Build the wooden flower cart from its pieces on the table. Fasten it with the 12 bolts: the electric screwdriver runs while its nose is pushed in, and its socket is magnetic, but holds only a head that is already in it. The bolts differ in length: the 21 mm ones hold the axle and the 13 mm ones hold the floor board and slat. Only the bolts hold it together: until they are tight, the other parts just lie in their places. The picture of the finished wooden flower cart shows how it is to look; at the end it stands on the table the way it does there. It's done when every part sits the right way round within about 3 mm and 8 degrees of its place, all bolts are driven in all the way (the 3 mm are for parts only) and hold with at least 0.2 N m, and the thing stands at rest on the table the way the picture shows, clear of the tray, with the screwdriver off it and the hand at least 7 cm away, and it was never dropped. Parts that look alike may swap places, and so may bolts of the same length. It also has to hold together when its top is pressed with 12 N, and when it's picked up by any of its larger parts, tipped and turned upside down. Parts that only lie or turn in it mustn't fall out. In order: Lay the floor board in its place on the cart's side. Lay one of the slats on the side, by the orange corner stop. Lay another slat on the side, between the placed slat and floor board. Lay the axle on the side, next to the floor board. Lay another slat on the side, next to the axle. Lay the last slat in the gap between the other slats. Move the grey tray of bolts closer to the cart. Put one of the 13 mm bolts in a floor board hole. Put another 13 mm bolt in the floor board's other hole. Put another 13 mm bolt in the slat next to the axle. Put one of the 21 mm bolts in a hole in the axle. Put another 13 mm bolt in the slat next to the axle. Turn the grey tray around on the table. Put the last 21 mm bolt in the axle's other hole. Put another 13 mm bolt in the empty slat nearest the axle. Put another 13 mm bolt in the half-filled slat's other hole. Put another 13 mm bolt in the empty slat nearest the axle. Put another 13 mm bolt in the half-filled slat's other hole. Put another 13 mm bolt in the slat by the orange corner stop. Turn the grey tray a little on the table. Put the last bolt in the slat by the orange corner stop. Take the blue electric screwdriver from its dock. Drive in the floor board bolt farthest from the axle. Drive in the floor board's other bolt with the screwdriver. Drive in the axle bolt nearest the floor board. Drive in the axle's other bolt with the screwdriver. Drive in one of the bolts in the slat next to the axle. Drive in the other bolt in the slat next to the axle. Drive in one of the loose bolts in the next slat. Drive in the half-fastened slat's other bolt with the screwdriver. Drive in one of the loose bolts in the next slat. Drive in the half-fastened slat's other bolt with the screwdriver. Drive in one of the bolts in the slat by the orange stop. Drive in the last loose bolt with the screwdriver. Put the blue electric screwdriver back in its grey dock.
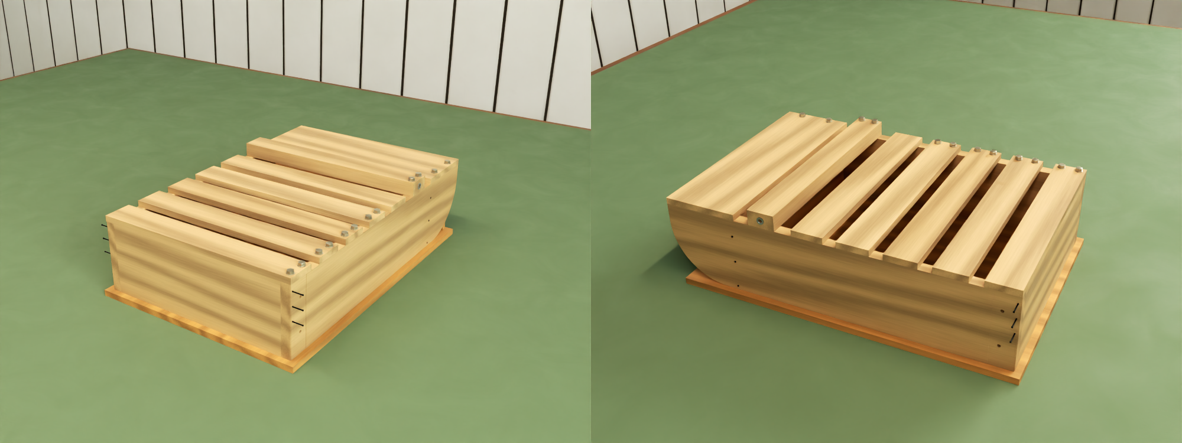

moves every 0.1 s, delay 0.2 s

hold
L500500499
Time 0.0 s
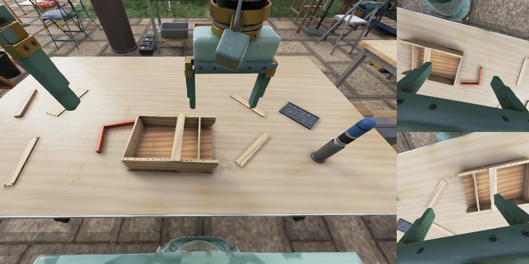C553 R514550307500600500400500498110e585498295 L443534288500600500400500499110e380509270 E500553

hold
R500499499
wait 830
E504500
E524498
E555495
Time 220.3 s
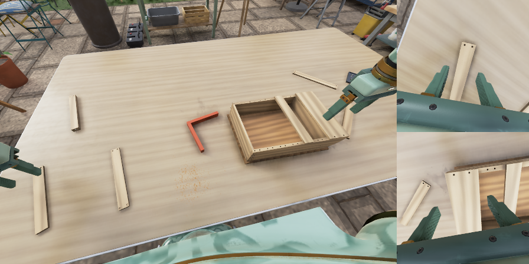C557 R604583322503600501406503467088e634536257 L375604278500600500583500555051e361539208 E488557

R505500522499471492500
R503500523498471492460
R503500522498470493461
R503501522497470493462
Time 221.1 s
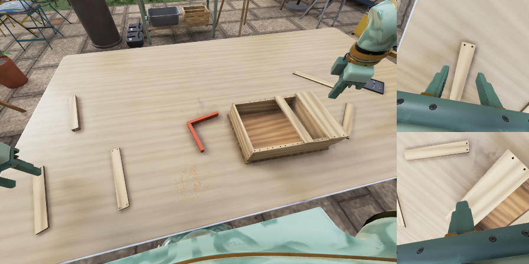C557 R607583342522597503466511407000e627534276 L375604278500600500583500555051e361539208 E488557

R503502522495473492500
R503506519495476493500
R503507515496482494500
R503508509497488496500
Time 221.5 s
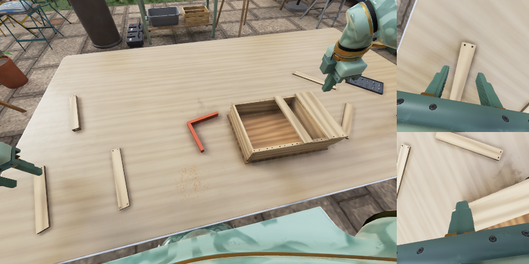C557 R608586352531595505506503400000e623533284 L375605279500600500583500555051e361540208 E488557

R501508504498494498500
R501507501
R500504500
R500501500501500500500
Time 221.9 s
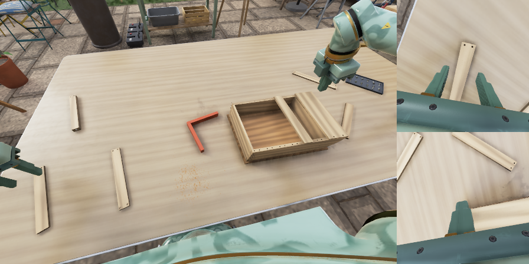C557 R609589354534594505518499402000e621533286 L375604279500600500583500555051e361540208 E488557

hold
hold
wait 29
R500501499
R500504498
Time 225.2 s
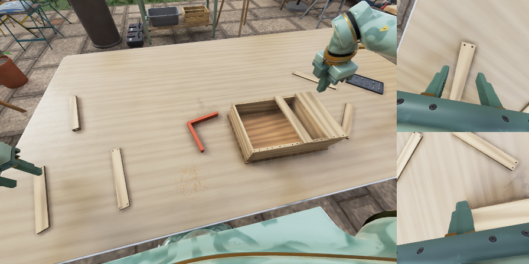C557 R609589355534594506518500402000e621534286 L375604279500600500583500555051e361540208 E488557

R500506498
R500507498
R499506499
R499504499
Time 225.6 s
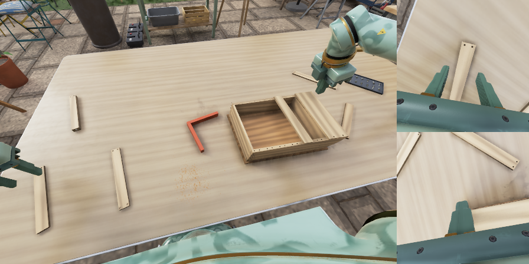C557 R609592354534594506518500402000e622534286 L375604279500600500583500555051e361540208 E488557

R500503500
R501503500
R500502499
hold
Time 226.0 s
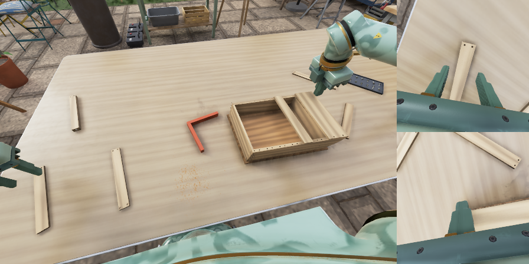C557 R608594354534594506518500402000e622535286 L375604279500600500583500555051e361540208 E488557

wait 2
R499499499
hold
R499499500
R499500500
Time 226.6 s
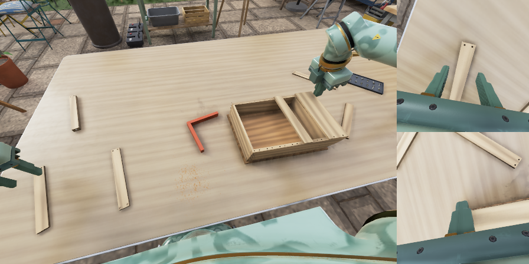C557 R608594354534594506518500402000e622535286 L375604279500600500583500555051e361540208 E488557

R499500499
hold
R501498499
R501497499
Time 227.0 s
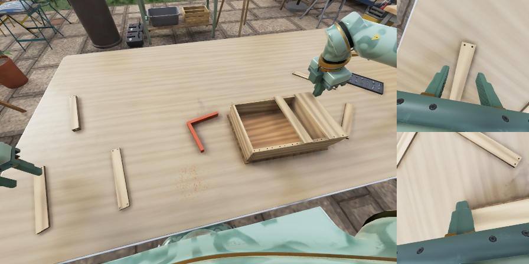C557 R608594354534594506518500402000e622535286 L375604279500600500583500555051e361540208 E488557

R501493499
R501488500
R502485501
R502484500
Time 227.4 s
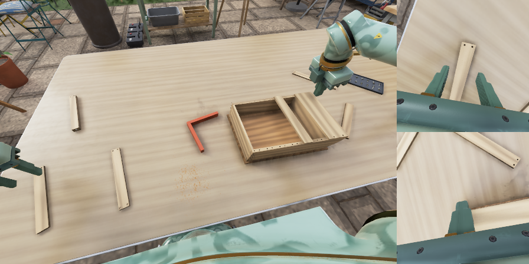C557 R608592353534594506518500402000e622534286 L375604279500600500583500555051e361540208 E488557

R501486500
R500490500
R500495500
hold
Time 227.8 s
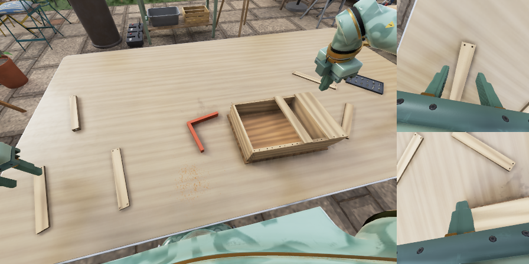C557 R609586354534594506518500402000e622533285 L375604279500600500583500555051e361540208 E488557

hold
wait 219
L500501500
L501504500
L501509500
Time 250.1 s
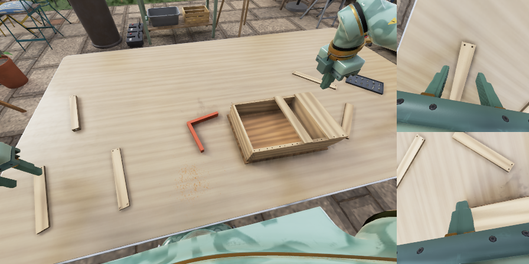C557 R609585354534594506518500402000e622533285 L375605279500600500583500555051e361540208 E488557

L501514500
L501516499
L500515499
L500511499
